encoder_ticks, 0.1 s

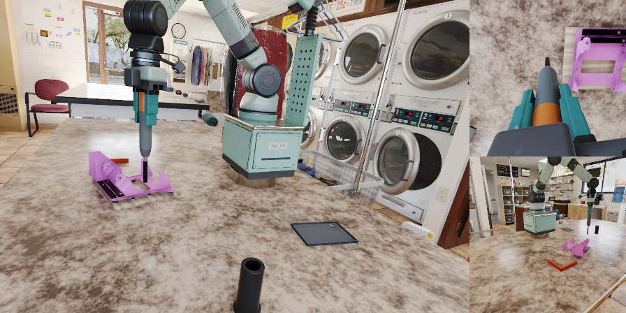R joints 5 37 42 104 -31 51 22, 430 176 258, 1 0 -100, 49 -87 0, 30. Camera 500 835 371, -42 -86 -28, -91 41 10
2105,2464,2526,3229,1697,2629,2299,30

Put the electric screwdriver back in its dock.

2027,2481,2538,3193,1688,2656,2315,0
